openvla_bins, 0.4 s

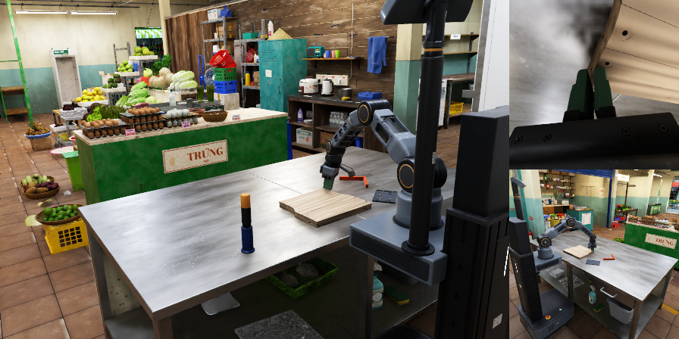R 340 77 1871, -12 93 35, -44 27 -86, 6. Base. Camera 1415, -4 -96 -28

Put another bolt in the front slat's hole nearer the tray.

128 130 128 128 128 128 57 128 128 128
